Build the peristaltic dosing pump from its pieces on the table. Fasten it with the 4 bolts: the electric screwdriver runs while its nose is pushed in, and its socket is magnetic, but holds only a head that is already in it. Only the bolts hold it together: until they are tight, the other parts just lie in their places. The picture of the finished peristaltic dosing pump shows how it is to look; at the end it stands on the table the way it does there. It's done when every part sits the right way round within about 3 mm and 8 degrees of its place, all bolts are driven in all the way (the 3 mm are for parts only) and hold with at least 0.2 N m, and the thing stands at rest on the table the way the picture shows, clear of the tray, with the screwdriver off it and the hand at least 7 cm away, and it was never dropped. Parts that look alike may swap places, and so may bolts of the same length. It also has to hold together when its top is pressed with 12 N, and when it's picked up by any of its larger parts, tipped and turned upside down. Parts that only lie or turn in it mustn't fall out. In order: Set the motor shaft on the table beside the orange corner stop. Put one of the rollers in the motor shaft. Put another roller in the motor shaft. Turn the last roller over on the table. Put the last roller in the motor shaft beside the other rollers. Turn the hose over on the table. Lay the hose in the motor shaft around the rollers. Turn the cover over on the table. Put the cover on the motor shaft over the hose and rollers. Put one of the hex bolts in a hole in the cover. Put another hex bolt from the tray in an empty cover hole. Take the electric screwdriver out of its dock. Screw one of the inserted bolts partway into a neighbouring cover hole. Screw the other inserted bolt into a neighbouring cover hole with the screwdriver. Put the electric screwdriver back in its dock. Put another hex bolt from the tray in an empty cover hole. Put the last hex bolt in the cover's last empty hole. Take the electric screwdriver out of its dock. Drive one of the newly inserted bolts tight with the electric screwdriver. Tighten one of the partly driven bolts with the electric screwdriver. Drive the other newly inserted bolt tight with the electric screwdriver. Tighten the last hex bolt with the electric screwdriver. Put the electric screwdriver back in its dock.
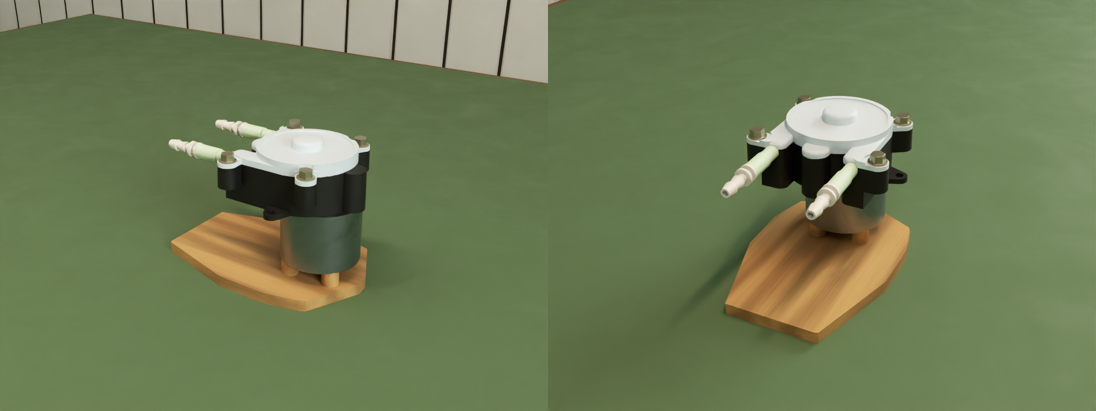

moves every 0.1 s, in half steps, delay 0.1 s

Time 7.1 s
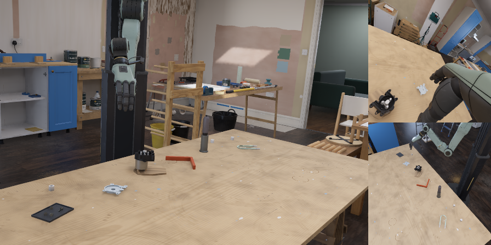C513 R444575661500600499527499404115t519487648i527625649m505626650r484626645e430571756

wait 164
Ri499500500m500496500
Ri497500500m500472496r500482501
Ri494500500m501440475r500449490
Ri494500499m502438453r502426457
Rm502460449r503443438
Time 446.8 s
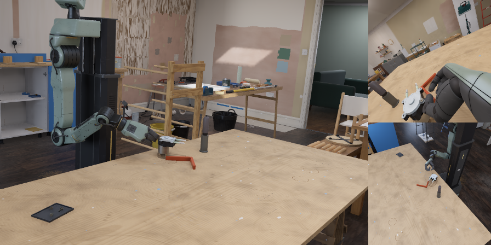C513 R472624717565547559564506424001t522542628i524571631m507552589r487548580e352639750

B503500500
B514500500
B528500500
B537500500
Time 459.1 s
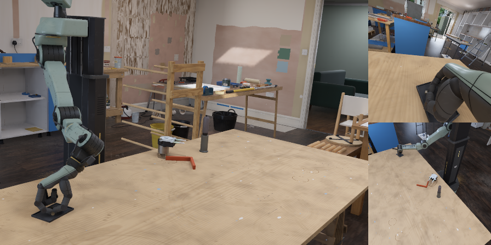C513 R403650553508594466405496468000t522548628i525565631m508554576r487552567e383595660

hold
hold
hold
hold
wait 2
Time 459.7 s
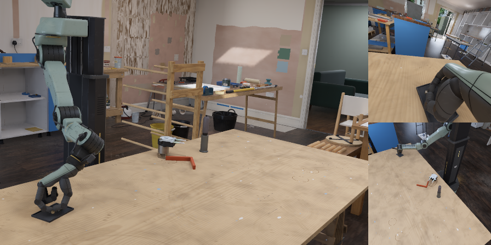C513 R403649552508594466405496468000t523548628i525565631m508554576r487552567e384595660

hold
hold
hold
hold
Rt500506497
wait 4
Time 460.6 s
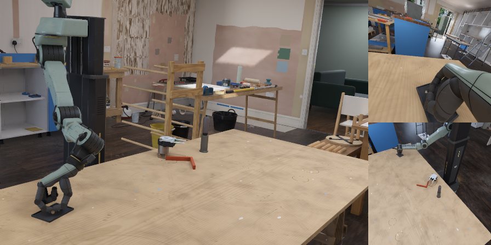C513 R403649552508594466405496468000t522548628i525565631m508554576r487552567e384595660

hold
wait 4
R499494504
R497484514496500499500
R496478528492500497500
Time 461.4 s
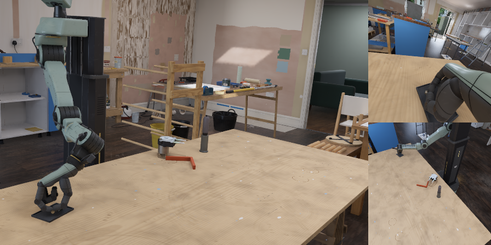C513 R403648553508594466405496468000t522548628i525565631m508554576r487552567e383595660

R495480541489500496500
R495486547487500495500
R493492553487498495500
R494490562485498494500
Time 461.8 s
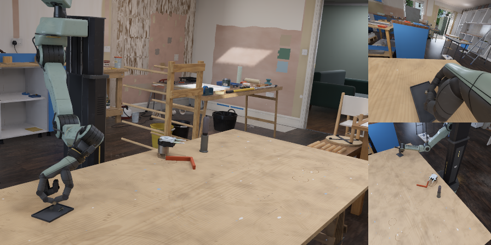C513 R402644561511591459405497468000t522548628i525565631m508554576r487552567e380608670

R493490570483500494500
R493486576481500493500
R490484584479500492500
R488484589477500492500
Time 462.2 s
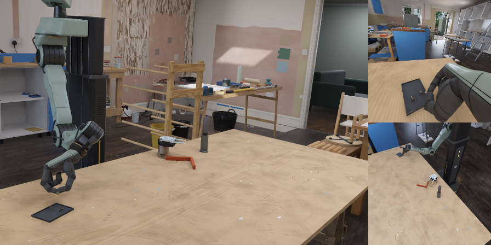C513 R400641575515584448405497468000t522548628i525565631m508554576r487552567e374622686

R489484594476498491500
R489482594476498489500
R487482593476500489500
R489484594476500491500
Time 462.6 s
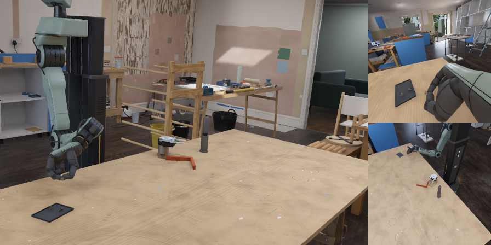C513 R398636595522572434406499467000t522548628i525565631m508554576r487552567e364633706

R489484592476500491500
R490484590476498491500
R491482588476498491500
R491480588477498492500
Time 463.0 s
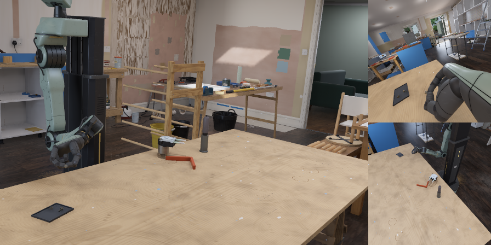C513 R395632615527557423406499467000t522548628i525565631m508554576r487552567e351639725

R489480588478500490500
R489482588476500489500
R491484586476498491500
R493486576479498492500
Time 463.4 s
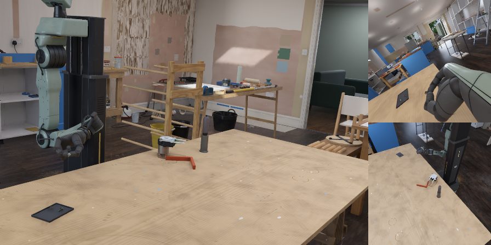C513 R393627634531541414406500466000t522548628i525565631m508554576r487552567e336639738

R495488560483498494500
R496494539489498496500
R498498516
hold
